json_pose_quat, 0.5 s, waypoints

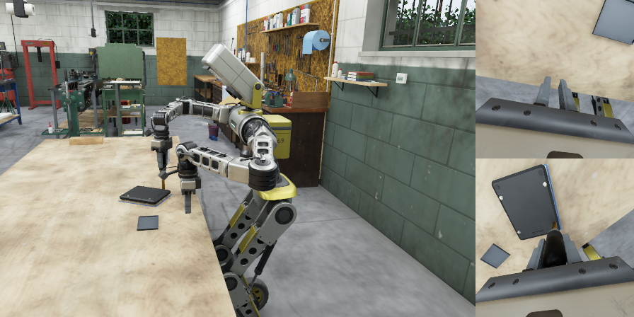R 413 -114 911, 0 -1 -100, -50 -87 1, 33. L 329 309 872, 1 0 -100, 0 -100 0, 17. Base. Camera 400 1490 1395, -20 -94 -28, -98 20 2
{"right": {"position": [0.413, -0.114, 0.911], "rotation": [0.003, 0.966, -0.257, -0.001], "gripper": 0.033}, "left": {"position": [0.329, 0.309, 0.872], "rotation": [0.002, 1.000, 0.001, 0.003], "gripper": 0.017}, "base": [0.000, 0.000, 0.000]}

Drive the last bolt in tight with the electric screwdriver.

{"right": {"position": [0.414, -0.114, 0.901], "rotation": [0.000, 0.966, -0.257, -0.002], "gripper": 0.023}, "left": {"position": [0.330, 0.309, 0.871]}}
